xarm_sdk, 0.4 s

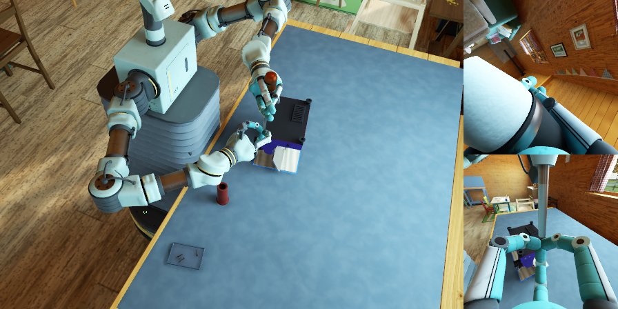R 494 -161 1113, 35 93 -11, 79 -36 -49, 0, tips 0 -8 132, 6 4 132, -7 4 131. L 532 -230 1284, 55 -84 1, 84 55 -1, 17, tips 0 -19 141, 12 -10 154, -13 -7 155. Base. Camera 718 -947 2034, -24 57 -79, 92 40 1
right.set_servo_cartesian([493.8, -161.1, 1112.9, -102.6, -59.7, -9.6])
right.set_gripper_position(0)
right.move_thumb(0.0, -7.8, 132.2)
right.move_index(6.3, 4.3, 132.5)
right.move_middle(-6.6, 3.6, 131.1)
left.set_servo_cartesian([532.3, -229.8, 1284.3, -39.5, 89.5, -96.2])
left.set_gripper_position(103)
left.move_thumb(0.0, -18.9, 141.2)
left.move_index(12.1, -10.4, 153.7)
left.move_middle(-13.4, -7.0, 154.6)
base.move(0.0, 0.0, 0.0)

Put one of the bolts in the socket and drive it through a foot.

right.set_servo_cartesian([498.1, -163.4, 1111.9, -102.7, -59.6, -9.5])
right.move_thumb(0.0, -4.9, 130.1)
right.move_index(1.6, 0.9, 128.7)
right.move_middle(-3.4, 1.9, 128.9)
left.set_servo_cartesian([532.5, -229.9, 1283.3, -129.9, 89.7, -186.1])
left.set_gripper_position(216)
left.move_thumb(1.0, -44.4, 118.0)
left.move_index(15.9, 0.3, 153.9)
left.move_middle(-15.0, 7.7, 152.8)
base.move(0.0, 0.2, 0.0)
